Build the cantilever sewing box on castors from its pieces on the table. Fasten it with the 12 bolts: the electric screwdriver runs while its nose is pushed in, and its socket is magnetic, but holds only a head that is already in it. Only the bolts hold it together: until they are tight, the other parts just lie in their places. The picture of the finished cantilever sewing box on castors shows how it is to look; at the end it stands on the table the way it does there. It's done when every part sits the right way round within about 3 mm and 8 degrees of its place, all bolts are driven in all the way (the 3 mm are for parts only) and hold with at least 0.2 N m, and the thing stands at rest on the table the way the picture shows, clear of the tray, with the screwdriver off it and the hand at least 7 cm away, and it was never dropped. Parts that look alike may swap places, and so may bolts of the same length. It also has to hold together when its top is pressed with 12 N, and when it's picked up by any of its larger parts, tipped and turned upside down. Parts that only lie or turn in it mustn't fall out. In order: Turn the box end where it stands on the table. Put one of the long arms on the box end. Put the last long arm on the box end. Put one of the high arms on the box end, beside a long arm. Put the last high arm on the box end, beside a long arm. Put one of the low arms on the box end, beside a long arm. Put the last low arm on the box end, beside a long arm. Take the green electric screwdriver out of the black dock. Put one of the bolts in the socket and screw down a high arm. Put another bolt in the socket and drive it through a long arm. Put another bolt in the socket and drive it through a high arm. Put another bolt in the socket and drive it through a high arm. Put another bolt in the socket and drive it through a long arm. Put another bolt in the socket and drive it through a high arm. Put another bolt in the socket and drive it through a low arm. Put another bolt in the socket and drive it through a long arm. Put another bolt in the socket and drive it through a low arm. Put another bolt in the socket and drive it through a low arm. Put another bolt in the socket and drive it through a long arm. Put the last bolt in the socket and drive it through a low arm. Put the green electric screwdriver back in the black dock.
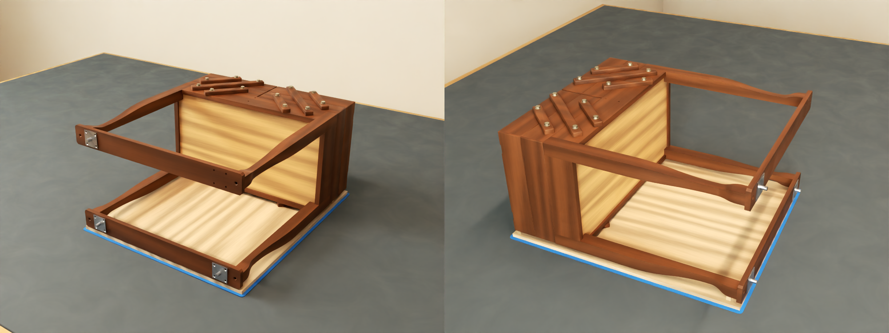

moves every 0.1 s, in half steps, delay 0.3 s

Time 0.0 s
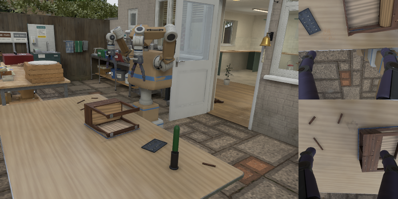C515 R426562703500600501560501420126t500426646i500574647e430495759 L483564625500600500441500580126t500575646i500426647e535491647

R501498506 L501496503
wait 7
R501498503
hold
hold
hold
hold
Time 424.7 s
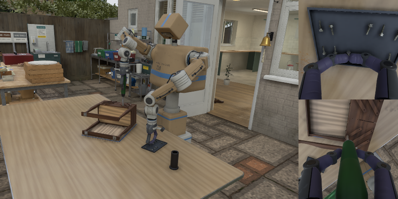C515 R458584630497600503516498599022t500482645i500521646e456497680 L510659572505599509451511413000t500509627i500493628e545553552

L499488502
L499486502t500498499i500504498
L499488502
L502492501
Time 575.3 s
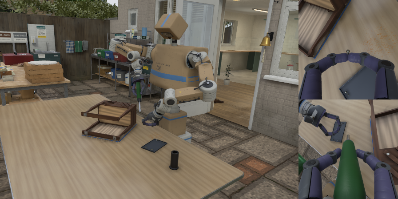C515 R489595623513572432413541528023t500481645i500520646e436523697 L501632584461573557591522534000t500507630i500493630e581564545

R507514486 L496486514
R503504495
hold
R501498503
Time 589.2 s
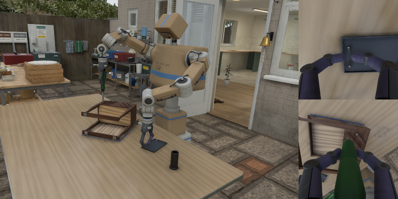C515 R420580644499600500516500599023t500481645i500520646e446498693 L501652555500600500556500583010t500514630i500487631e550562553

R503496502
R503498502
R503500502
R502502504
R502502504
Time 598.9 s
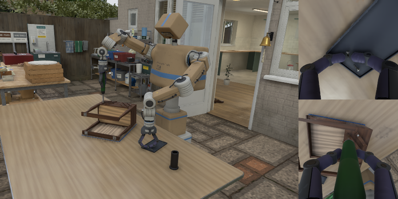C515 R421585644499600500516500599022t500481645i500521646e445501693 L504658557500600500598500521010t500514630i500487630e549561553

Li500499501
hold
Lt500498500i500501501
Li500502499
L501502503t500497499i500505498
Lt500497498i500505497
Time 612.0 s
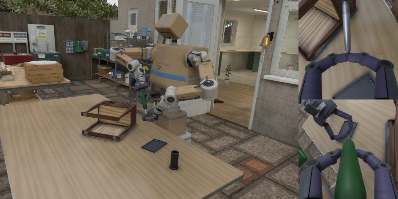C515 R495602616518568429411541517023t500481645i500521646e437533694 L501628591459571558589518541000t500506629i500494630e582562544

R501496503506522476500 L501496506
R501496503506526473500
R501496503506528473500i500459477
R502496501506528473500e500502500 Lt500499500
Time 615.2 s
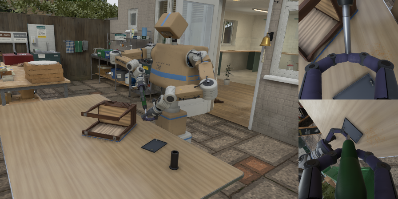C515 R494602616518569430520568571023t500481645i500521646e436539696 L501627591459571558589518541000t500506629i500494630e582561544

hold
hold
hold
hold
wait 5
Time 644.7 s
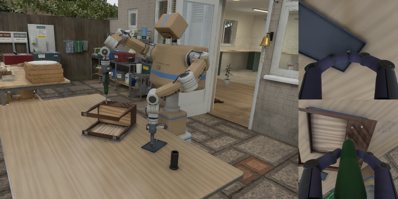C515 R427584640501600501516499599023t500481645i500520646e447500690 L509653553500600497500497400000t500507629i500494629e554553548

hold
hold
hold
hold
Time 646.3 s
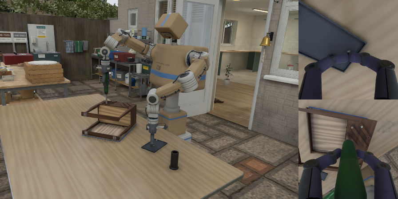C515 R427584640501600501516499599023t500481645i500520646e447500690 L509653553500600497500497400000t500507629i500494629e554553548

hold
hold
R499498504 L501490503
R499496504 L502478504
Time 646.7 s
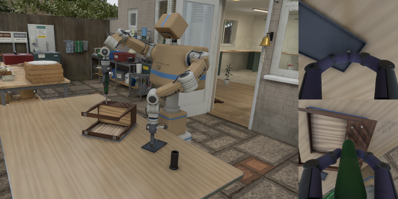C515 R427584640501600501516499599023t500481645i500520646e447500690 L509653553500600497500497400000t500507629i500494629e554553548

R499494504 L502472504503492502500
R499492504 L501474503508480505500
R502488504 L500478507511472505500
R502484504 L498482513513468506500
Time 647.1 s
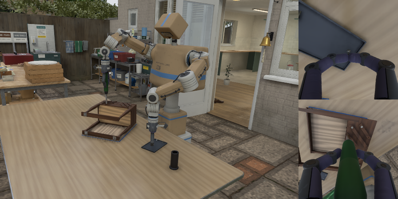C515 R427584640501600501516499599023t500481645i500520646e447500690 L509650553499600498502498400000t500507629i500494629e555552547

R502482504 L497484519514466507500
R502482504 L497486522514464507500
R505478503499500502500 L495486523516464505500
R512472503498496503500 L495486523517466504500
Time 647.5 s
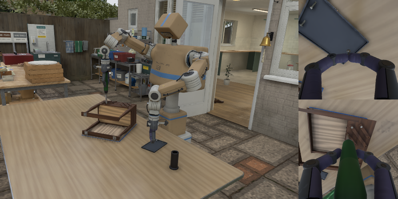C515 R427582640501600501516499599023t500481645i500520646e447499690 L509646556494600506523507403000t500507629i500494629e560551545

R523474501495490504500 L496486524517466504500
R534484499491486503500 L497486522517466504500
R544494498488480504500 L496486521518466502500
R552496498484474506500 L496486521518466502500
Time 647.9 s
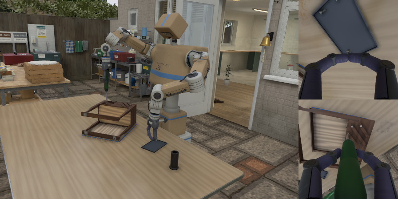C515 R429577640499600499513501599023t500481645i500520646e448496692 L507644560489598515546518413000t500507629i500494629e564553544

R560496496481472507500 L496488521518466502500
R565496495480470508500 L498488521519466500500
R565500495480468508500 L498486521520468499500
R560504496480468508500 L498486521520468499500
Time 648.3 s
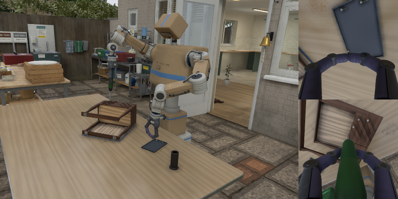C515 R439577638496599488496512599023t500481645i500520646e445494700 L506642564482596523566529430000t500507629i500494629e568554543

R558506495480468508500 L495486523521468497500
R558506495480468508500 L495486523521468497500
R557506494480468508500 L496486521521468497500
R557506494480466508500 L497488522522468495500e510504499
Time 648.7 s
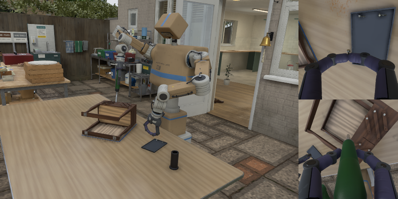C515 R452578636493596472472525593023t500481645i500520646e443494706 L505639569477592532580536453000t500507629i500494629e571556543

R554506495480466508500 L496488524522470495500
R554508495478468507500 L496488524520470494500
R551508495478468507500 L496488521522470493500
R552510493479468510500 L496488521523470494500
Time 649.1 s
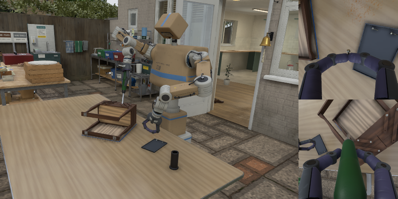C515 R463580634495590458449534579023t500481645i500520646e441497707 L504637573472587540589539478000t500507629i500494629e574557543

R552518486479468510500 L496486521523470494500
R555532478480468508500 L496488524524472492500
R554540476480468508500e485562471 L496490524525472490500
R554540476480468508500 L496490521525474490500
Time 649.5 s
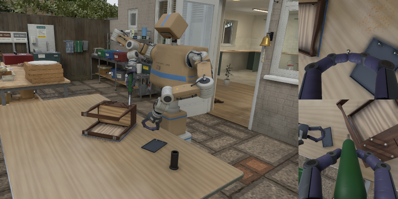C515 R474583631500583444431541560023t500481645i500520646e439502706 L503635577467582547593536504000t500507629i500494629e577559543

R557538475479468510500 L497488522525474490500
R557538475479468510500 L496488521523476491500
R551538474483472508500 L496488521519480493500
R540538471487478506500 L496484521513486494500
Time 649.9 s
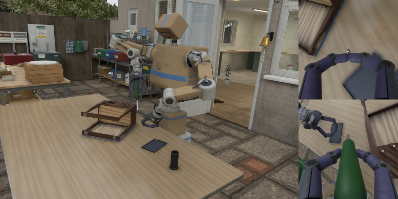C515 R486592625510574434417543536023t500481645i500520646e437516699 L501633582462575554592526528000t500507629i500494629e580562544

R526534474491486503500 L497482519508492498500
R516524479 L498484518
R506514487 L498488513
hold
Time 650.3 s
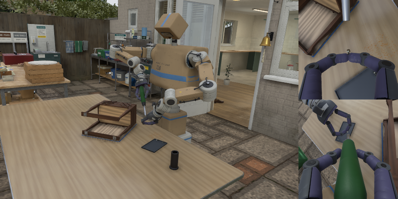C515 R494600618517568429411541518023t500481645i500520646e436532695 L500630585459571557589519541000t500507629i500494629e581563545

hold
hold
hold
hold
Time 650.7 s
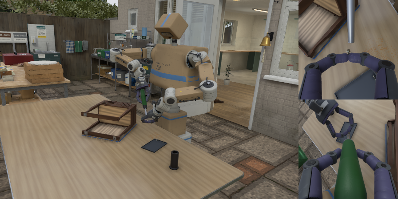C515 R495602616518568429411541517023t500481645i500520646e437535695 L500629587459571558589519541000t500507629i500494629e581563545

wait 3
Lt500490494
L503496507
L505494510
L504490512t500490493i500516488
L503490514
L501488513
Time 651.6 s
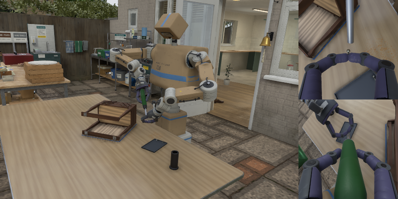C515 R495602616518568429411542517023t500481645i500520646e437535695 L500629587459571558589519541000t500507630i500494630e582563545

L501490510
L500492507
L500494507
L500494507
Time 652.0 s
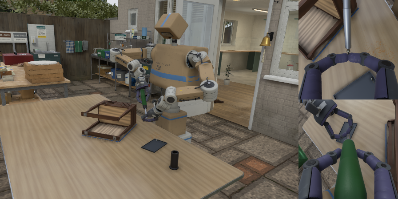C515 R495602616518568429411541517023t500481645i500520646e437535695 L501627589459571558589519541000t500507630i500494630e582563545

hold
hold
hold
hold
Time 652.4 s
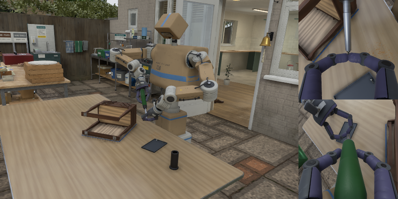C515 R495602616518568429411542517023t500481645i500520646e437535695 L501627590459571558589519541000t500507630i500494630e582563545

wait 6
R502496501499502497500
R502496501501508491500 L501494506
R502496501504516483500
R502496501505522477500e501500498
R503496499506526473500
R503496499506526473500
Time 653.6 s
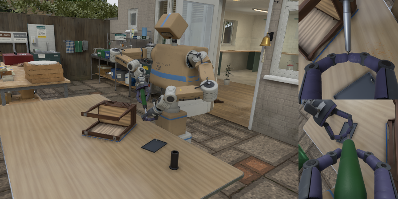C515 R495602616518568429413545521023t500481645i500520646e437535695 L501627590459571558589519541000t500507630i500494630e582563545

R502496501506526473500
R502496501506526473500
R502496501507528471500
R502496501507528471500
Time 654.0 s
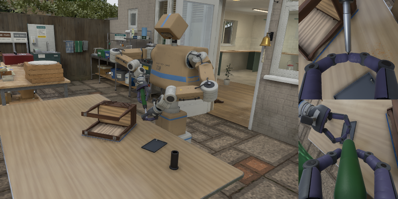C515 R495602616518568429428558537023t500481645i500520646e437536695 L501627590459571558589519541000t500507630i500494630e582564544

R502498501506526473500
R500498500506526473500
R500496500506528473500
R500496500507528471500
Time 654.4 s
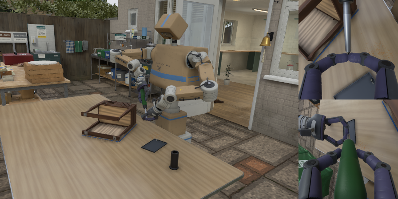C515 R495601616518568429450568553023t500481645i500520646e437537695 L501627590459571558589519541000t500507630i500494630e582564544

R501496503506526473500
R501496503506526473500 L501496503
R501496503508526474500
R499496502508528474500
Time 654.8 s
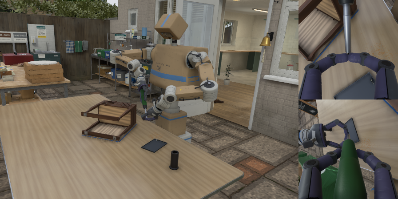C515 R495601615518568429475573564023t500481645i500520646e436539695 L501627590459571558589519541000t500507630i500493630e582564545

R499496502506528473500e500500500
R501496503506526473500 Le494494501
R499496502508526474500 Lt500491494
R499496502506524476500
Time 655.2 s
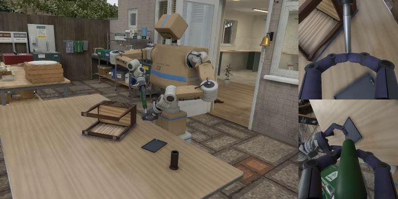C515 R495601615518568429502572569023t500481645i500520646e436540696 L500626590459571558589519541000t500507629i500493630e582564544

R501500503505518482500
R501496503503512488500
R501496503501504498500
R501498503499494509500
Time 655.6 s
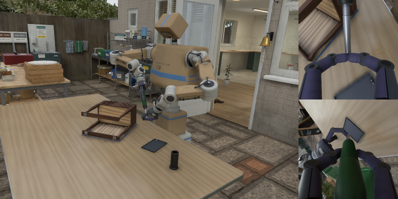C515 R495601615518568429527566570023t500481645i500520646e436541697 L500627590459571558589519541000t500507629i500493630e582563545

R502498504497488515500
R502498504496488514500
R501498503498492511500
R501498503499496504500 L499496504
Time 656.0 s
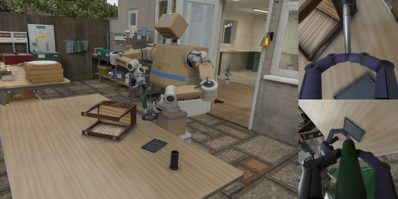C515 R495601615518568429527566570023t500481645i500520646e437541696 L500627590459571558589519541000t500507629i500493630e582563545

hold
hold
Li500517487
hold
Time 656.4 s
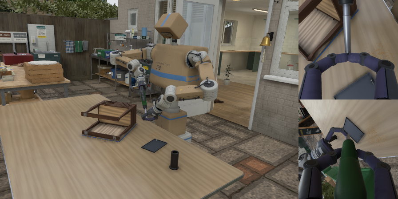C515 R495601615518568429520568570022t500481645i500520646e437541696 L500627590459571558589519541000t500507629i500493630e582563545

hold
hold
Lt500491495
hold
hold
hold
hold
hold
Li500517486
hold
hold
hold
hold
hold
hold
hold
hold
Lt500492495
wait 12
Li500517485
hold
Lt500494497i500513490
Lt500498499i500504497
Lt500501500i500499500
Lt500504500i500496500
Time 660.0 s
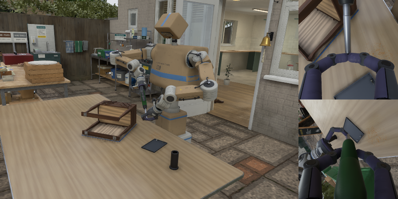C515 R495601615518568429520568570022t500481645i500520646e437540696 L500627590459571558589519541000t500507629i500493630e582563545

L501498503t500506500i500494500
Lt500507500
hold
Lt500501500
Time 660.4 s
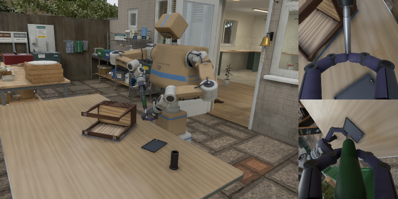C515 R495601615518568429520568570022t500481645i500520646e437541696 L500626591459570558589519541001t500509629i500491630e582563545

R501494503 L503498499
R501492506 L507502490496504502500
R500490507 L512506482488512507500
R498488513 L516510487476530515500
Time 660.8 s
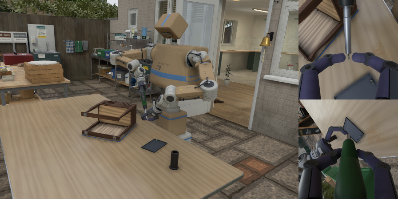C515 R495601615518568429520568570022t500481645i500520646e437540696 L500626591459571558589519541010t500514630i500487630e582563545

R496484517 L518512498464546522500
R495478523 L518510505460554524500
R491470528502500501500 L519512503457556525500
R480464530508500503500 L520512499457558525500
